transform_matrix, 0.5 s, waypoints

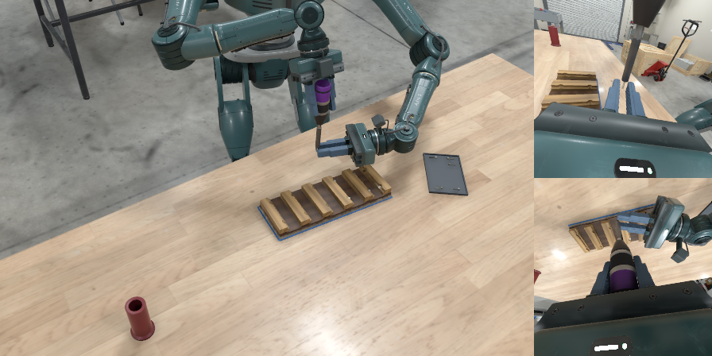R 487 0 231, 39 11 -91, -26 96 0, 36. L 483 9 98, -8 -99 -8, -100 8 -1, 12. Base. Camera 1403 -338 949, -70 16 -70, 22 98 1
right matrix: -0.883 -0.262 0.390 0.487 -0.240 0.965 0.105 0.000 -0.404 -0.001 -0.915 0.231; gripper: 0.036
left matrix: -0.012 -0.997 -0.080 0.483 -0.078 0.081 -0.994 0.009 0.997 -0.006 -0.079 0.098; gripper: 0.012
base: 0.000 0.000 0.000

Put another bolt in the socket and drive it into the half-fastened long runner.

right matrix: -0.876 -0.271 0.399 0.492 -0.245 0.963 0.116 -0.002 -0.416 0.004 -0.910 0.240; gripper: 0.000
left matrix: -0.021 -0.997 -0.079 0.484 -0.122 0.081 -0.989 0.033 0.992 -0.011 -0.123 0.098; gripper: 0.017
